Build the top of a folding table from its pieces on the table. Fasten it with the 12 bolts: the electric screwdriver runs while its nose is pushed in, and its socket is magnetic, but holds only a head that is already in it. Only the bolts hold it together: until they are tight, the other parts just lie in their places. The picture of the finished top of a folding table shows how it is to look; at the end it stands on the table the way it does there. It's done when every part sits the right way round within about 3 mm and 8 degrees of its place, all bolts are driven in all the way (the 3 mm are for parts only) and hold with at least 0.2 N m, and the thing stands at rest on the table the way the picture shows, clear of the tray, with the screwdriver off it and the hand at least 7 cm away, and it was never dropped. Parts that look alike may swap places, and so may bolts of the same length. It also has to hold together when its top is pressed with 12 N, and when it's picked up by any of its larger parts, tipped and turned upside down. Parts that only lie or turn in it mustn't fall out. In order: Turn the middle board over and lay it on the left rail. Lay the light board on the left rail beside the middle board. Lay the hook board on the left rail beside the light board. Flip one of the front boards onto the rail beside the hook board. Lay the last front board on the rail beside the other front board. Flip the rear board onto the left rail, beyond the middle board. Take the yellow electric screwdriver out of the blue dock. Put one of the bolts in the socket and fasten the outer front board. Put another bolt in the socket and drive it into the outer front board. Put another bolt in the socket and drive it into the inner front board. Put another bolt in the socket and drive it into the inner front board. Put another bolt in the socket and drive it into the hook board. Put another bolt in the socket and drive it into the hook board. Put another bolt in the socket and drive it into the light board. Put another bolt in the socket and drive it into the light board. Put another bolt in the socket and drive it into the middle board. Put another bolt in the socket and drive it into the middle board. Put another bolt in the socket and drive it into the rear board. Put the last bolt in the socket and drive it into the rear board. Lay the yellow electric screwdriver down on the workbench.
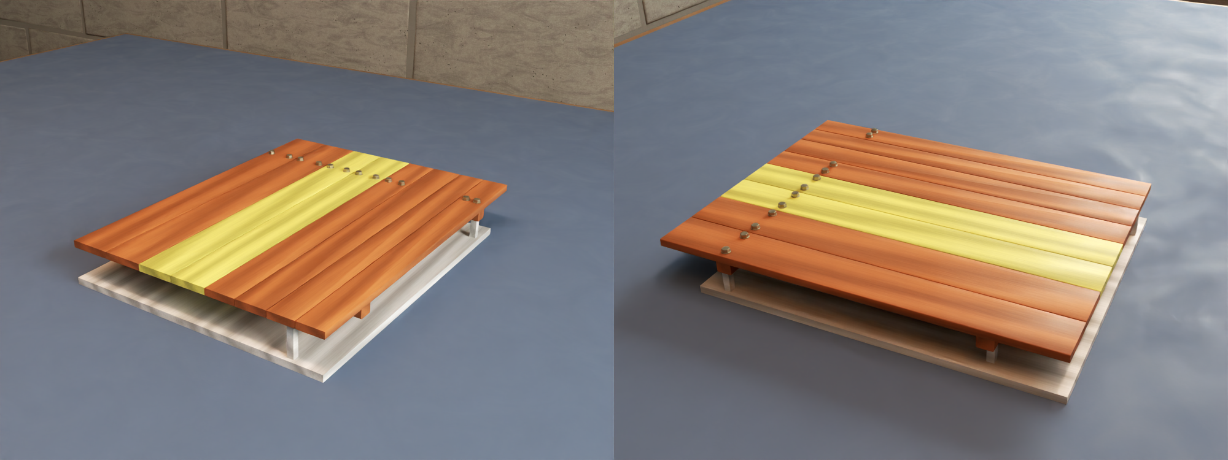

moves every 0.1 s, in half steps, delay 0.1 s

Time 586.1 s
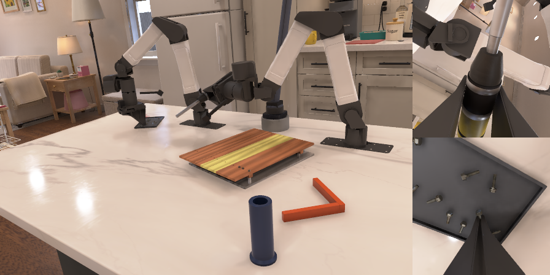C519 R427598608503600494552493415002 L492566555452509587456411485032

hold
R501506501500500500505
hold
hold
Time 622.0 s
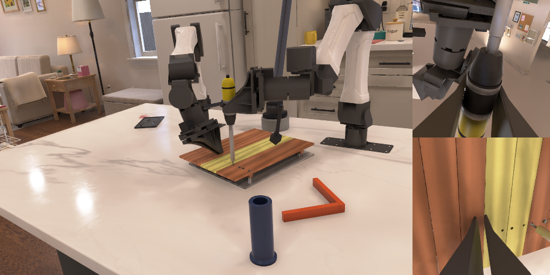C519 R502587484535591479570460442008 L503556460402505520481508402032

hold
L494484497494500506500
L497496506501500501500
L499500504503500500500
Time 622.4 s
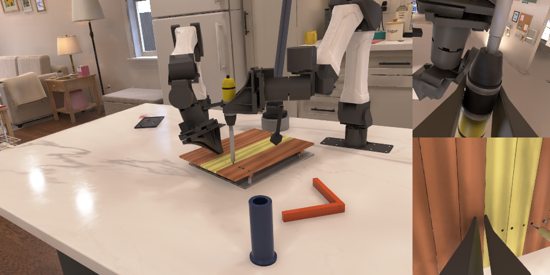C519 R502587484535591479570460442008 L503556460402505520480507402032

L500500506500502500500
hold
hold
hold
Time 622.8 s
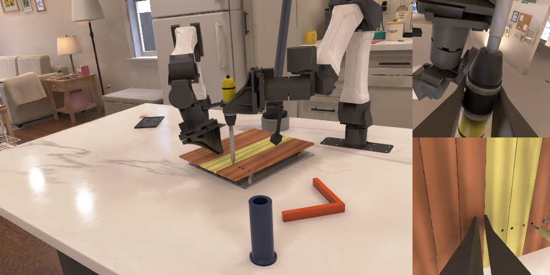C519 R502587484535591479570460442008 L503556460402505520481508402032

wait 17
L499490504499502504500
L497472503494502508500
L494460506492502511500
L496452504489500514500
